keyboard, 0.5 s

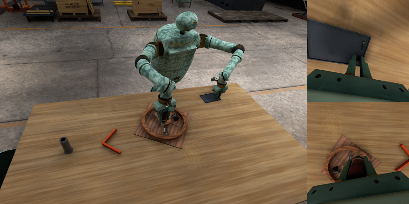R 100 672 618, 6 99 -9, -87 1 -50, 35. L 590 854 1060, 11 99 5, 92 -12 38, 13. Base. Camera 1631, 4 66 75, 100 -6 0

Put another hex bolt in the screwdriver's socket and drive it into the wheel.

R> d1 f2 x10 L> a5 r1 x6
